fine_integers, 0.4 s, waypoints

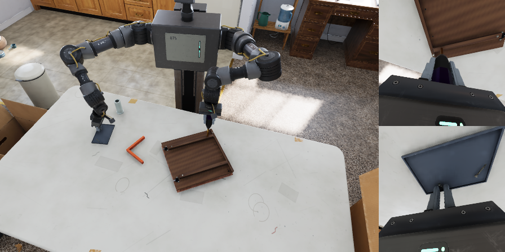R 418 -493 17, 0 -27 -96, 100 0 0, 11. L 433 164 186, 0 0 -100, 0 -100 0, 33. Base. Camera 1305 149 1166, -64 -7 -76, -11 99 1
41834,-49323,1728,20768,20689,-2920,1106,43335,16436,18620,-31416,-8,-31,3308,0,0,0

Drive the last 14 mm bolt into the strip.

41853,-49334,1709,20780,20706,-2943,2100,43363,16422,18267,-31402,-13,4,26,-1,0,2
